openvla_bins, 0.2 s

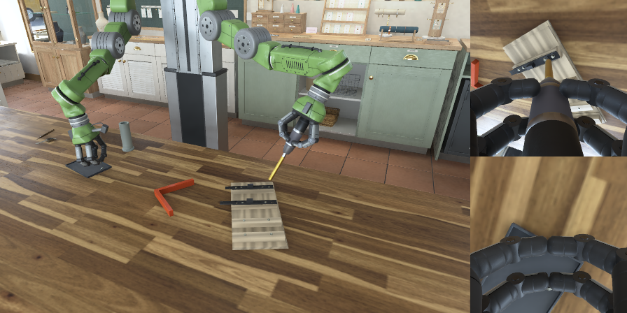R -483 26 1175, 19 89 42, -10 45 -89, 0, tips 18 -7 129, 18 6 129, -18 7 129, -18 -7 129. L 165 -37 1003, -44 85 29, 79 52 -33, 15, tips 19 16 130, 18 -15 131, -18 -9 129, -18 11 129. Base. Camera 589, -1 -89 -46

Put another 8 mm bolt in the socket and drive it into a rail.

133 126 125 116 109 116 0 128 128 128 128 128 128 128 128 128 128 128 128 114 126 127 132 129 126 1 128 128 128 128 128 128 128 128 128 128 128 128 128 128 128
